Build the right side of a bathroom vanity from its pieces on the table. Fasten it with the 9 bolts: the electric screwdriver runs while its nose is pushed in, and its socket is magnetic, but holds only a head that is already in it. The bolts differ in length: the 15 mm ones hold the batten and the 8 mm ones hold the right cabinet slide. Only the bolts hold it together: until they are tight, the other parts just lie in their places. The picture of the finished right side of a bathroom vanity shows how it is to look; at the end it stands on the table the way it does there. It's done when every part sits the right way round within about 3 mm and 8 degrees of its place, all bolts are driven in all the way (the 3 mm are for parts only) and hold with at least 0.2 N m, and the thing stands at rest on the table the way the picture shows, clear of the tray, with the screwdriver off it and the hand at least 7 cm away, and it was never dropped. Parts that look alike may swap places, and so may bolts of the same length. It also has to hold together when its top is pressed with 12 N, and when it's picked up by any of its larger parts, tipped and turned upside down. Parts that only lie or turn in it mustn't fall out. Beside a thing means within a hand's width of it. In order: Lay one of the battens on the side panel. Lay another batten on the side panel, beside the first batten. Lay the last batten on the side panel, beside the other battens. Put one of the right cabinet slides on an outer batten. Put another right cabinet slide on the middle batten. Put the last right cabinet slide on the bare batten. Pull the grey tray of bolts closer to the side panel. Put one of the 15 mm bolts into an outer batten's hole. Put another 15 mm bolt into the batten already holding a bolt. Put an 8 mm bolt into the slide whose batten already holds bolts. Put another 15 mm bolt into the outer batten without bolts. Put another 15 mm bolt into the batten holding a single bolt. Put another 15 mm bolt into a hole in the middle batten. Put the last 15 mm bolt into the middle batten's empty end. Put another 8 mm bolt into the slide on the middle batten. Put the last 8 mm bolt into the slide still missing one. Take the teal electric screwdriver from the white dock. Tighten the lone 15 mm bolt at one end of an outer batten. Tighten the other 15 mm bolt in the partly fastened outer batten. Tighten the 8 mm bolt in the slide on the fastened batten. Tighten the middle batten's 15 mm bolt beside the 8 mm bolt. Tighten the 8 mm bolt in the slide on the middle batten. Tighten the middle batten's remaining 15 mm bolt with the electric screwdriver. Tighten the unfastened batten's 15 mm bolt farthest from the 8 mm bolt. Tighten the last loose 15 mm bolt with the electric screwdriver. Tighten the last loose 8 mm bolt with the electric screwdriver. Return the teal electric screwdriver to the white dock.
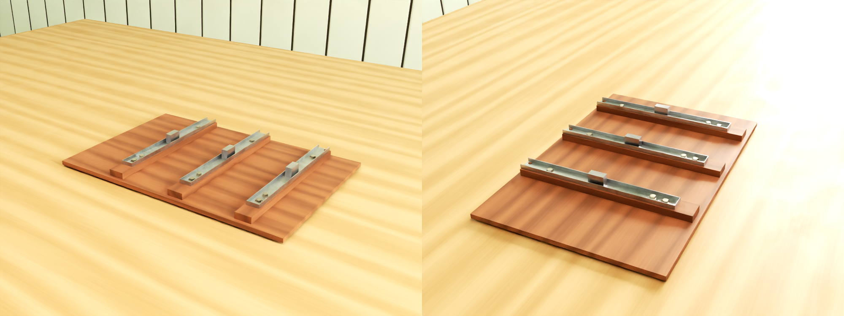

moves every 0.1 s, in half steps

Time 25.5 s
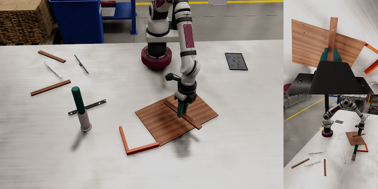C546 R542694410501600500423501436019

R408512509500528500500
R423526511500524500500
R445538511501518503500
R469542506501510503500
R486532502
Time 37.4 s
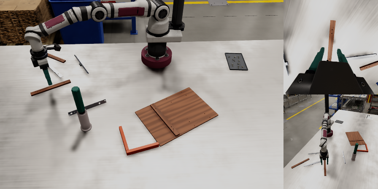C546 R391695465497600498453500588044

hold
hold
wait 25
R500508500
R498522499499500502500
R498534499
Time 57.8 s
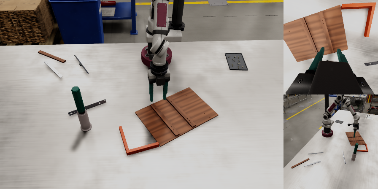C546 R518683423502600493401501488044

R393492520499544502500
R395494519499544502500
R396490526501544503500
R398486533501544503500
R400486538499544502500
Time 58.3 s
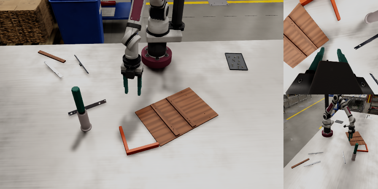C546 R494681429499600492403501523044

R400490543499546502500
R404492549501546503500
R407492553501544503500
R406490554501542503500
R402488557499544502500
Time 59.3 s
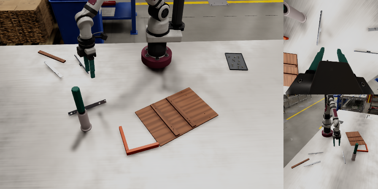C546 R443676456493600493448502586044

R410494554501538503500
R408496553500536504500
R403496555500536504500
R402498557499536502500
R404500558499534502500
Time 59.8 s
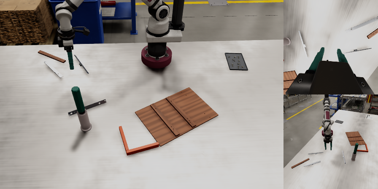C546 R419675470491599495478503597044

R408506560501532503500
R411510561500532504500
R414510565498532504500
R418508566498530504500
R424510571501530503500
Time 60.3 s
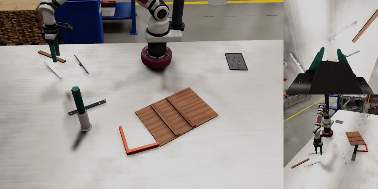C546 R398676487489599497505504600044

R430512578501530503500
R434512584498530504500
R434514589498530504500
R441516594500530504500
R448516597500530504500
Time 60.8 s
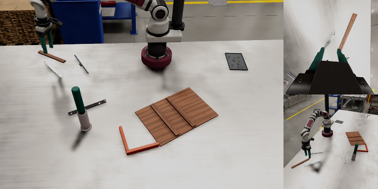C546 R383679506488599499528505596044

R457520597499530502500
R463528593499528502500
R472544577500522500500
R480558559501518498500
R489558535501510498500
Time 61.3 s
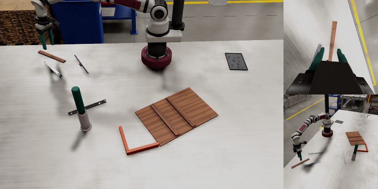C546 R375690528489599501549505587044

R495546517501504498500
R496526505
hold
hold
hold
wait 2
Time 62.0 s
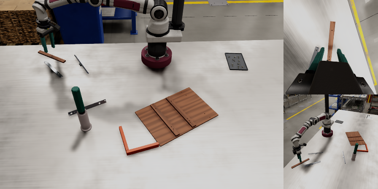C546 R375694529489599501550504587044

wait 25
R500508500
R498524499499500502500
R497538497
R499544497501500503500
R498542499
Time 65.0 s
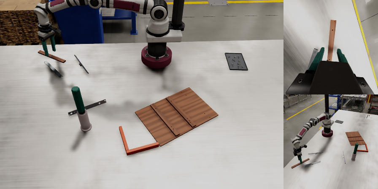C546 R375701529488599501550505587044

R497536501
R497524501499500502500
hold
hold
hold
R500502500500500500460
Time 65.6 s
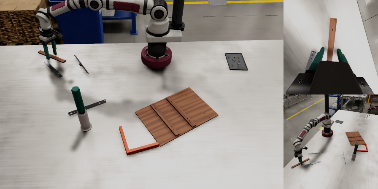C546 R374706529487599501550505587044

R500502500500500500460
R498502499500500500460
R498502499500500500460
hold
hold
R500500500
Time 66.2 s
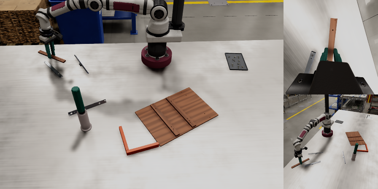C546 R374706529488599501550505587019

hold
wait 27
R500496500
R500478500
R502456496499500502500
R504434486
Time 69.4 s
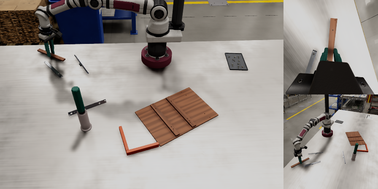C546 R374702529487599501550506587019

R507422470
R510426448498502499500
R516442426498504499500
R522462407497506497500
R530476399
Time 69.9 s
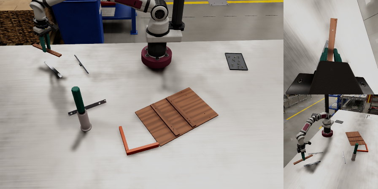C546 R377686514487599501552506585019

R536484400497504497500
R541488404497504497500
R546492407495504496500
R552494412495504496500
R558496414497506497500
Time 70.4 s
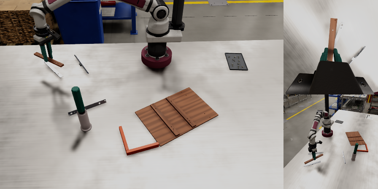C546 R386683491489599499555507583019

R563496417498506495500
R568494421498504495500
R571492424498504495500
R576492427498506495500
R580492428498506495500
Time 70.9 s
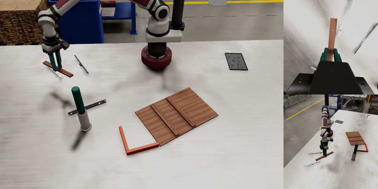C546 R403681471491600499559506581019

R584494434498504495500
R587496442500504496500
R589494448500506496500
R592490451500506496500
R596492457498506495500
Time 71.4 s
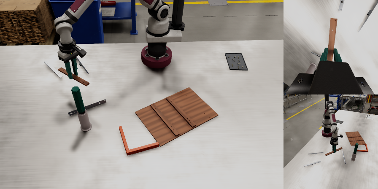C546 R425679455493600499563505578019

R600496462500506496500
R602496462501506494500
R600496462501506494500
R601498464500508496500
R604502468502508496500
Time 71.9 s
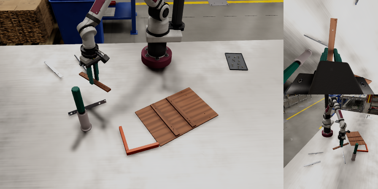C546 R453678444495600500568503573019

R602504467502508495500
R601504466502506495500
R601502466502508496500
R602500467502508496500
R603502469502508496500
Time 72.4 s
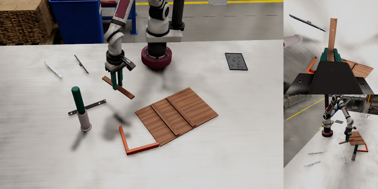C546 R479679435497600502573501569019

R602506473502508496500
R603510476502508496500
R606512479502508496500
R605510481503508497500
R604508483503508497500
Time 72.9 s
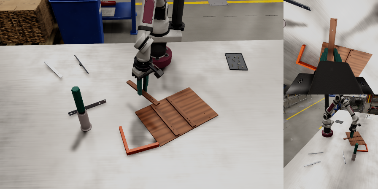C546 R506681429497600505577499563019

R605510485503508499500
R605512490503508499500
R602512497503508499500
R600510503503508499500
R602510508502508501500
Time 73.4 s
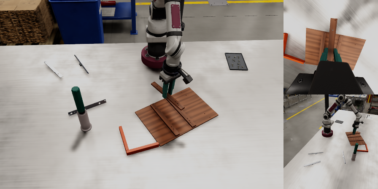C546 R532683428496600508582499558019

R603512511502508501500
R600516516502508501500
R593522522502508501500
R582534528502506501500
R571544527502504501500
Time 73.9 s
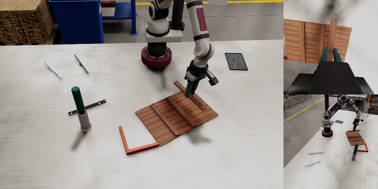C546 R555687432494599510585500553019

R551554518500504500500
R534558507
R518552499501502498500
R507540499
R501522498
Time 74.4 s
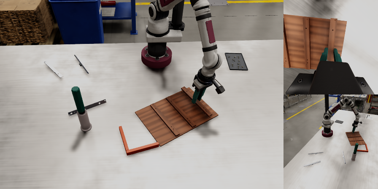C546 R565701435493599511586500550019

hold
hold
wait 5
R500502500
R500506500
R499508497
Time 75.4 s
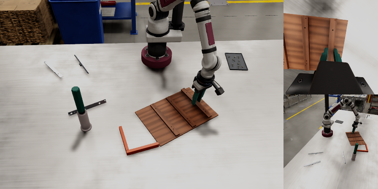C546 R565703435493599511586500550019

R499508497498500499500
R499508497
R499508497
R500508500
hold
